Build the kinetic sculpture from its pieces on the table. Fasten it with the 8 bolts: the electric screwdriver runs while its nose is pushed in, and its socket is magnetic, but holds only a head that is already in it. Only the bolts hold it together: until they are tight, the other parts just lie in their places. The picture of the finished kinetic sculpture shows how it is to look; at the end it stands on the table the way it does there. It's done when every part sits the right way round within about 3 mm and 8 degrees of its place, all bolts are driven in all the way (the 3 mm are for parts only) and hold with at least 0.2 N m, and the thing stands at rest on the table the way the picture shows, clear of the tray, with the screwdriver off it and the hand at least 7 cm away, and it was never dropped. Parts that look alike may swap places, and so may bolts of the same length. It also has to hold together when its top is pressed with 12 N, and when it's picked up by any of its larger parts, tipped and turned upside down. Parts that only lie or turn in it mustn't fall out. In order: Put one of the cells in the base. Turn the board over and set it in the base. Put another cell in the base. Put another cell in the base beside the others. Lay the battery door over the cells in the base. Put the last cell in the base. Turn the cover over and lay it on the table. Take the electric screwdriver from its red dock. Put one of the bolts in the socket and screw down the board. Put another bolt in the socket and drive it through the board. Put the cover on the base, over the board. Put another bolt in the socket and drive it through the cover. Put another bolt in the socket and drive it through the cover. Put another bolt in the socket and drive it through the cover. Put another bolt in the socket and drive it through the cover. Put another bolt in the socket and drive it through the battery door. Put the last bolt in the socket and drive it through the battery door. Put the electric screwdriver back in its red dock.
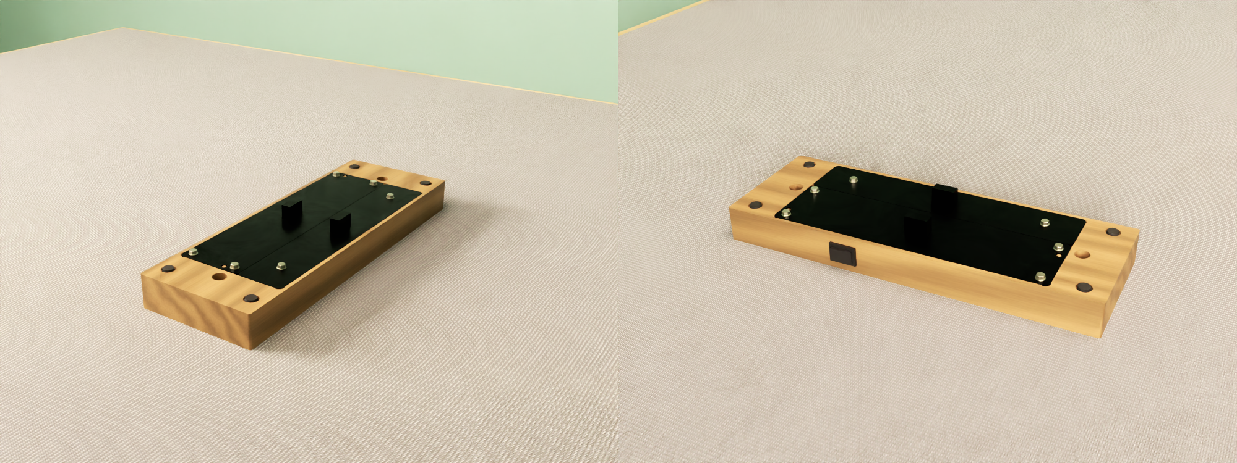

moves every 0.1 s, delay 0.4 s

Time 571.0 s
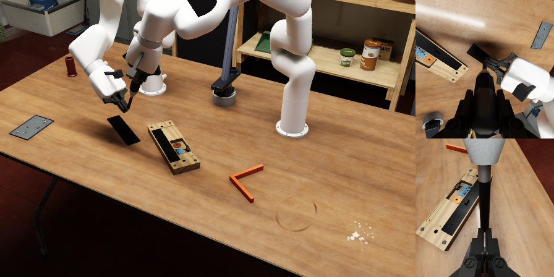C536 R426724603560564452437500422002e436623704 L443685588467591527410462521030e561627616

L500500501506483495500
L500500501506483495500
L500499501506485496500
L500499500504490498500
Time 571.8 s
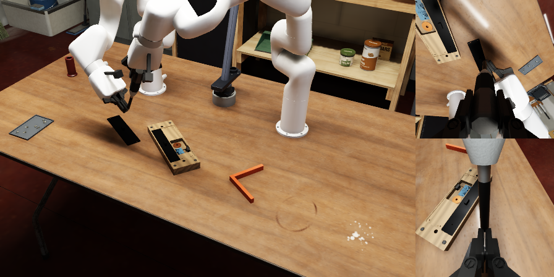C536 R426724603560564451437500422002e436623704 L443685589468591526408476469030e561627616

L500499500
hold
hold
hold
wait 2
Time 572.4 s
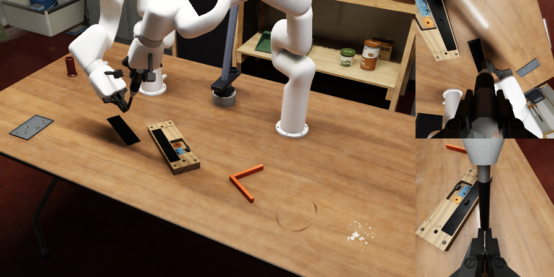C536 R426724603560564451437500422002e436623705 L443685589467591526409477465030e561627617

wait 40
L500499500
R500501500500500500514
R500501500500500500503 L500500500
hold
R497497502 L502496498501500500500
R493493506 L506490496
R481493510501500502500 L514491493496507500500
R467497515502499504500 L523500492491516501500
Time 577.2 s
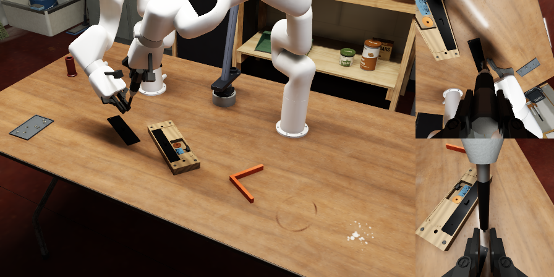C536 R426724603560564451437500422017e436623704 L443685589467591526409477466030e561627617

R455500515503498508500 L527511493488525500500
R449504513505497512500 L526515494486530500500
R448508511506496516500 L524518496486532499500
R446512512507496517500 L523520497486533498500
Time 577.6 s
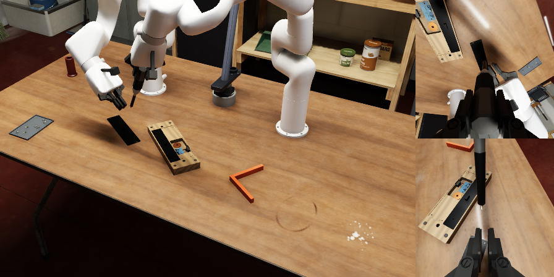C536 R421722606559565452437500422008e437623706 L447683587469592525407476473030e563626617

R448514511507496517500 L523521496487533497500
R450514510508496517500 L523520496488533497500
R450515511508495517500 L523520496490533496500
R448516512508495518500 L523520497491534495500
